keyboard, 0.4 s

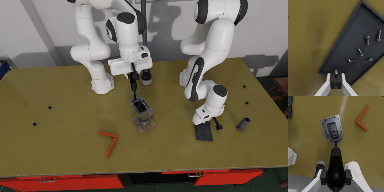R -80 508 602, -1 100 0, -96 -1 -28, 33. L 355 852 541, -1 100 0, -92 -1 -39, 2. Camera 884, -3 74 67, 100 4 0

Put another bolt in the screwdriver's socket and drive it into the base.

R> d1 f1 x10 L> a11 r21 i1 q18 j6 x1
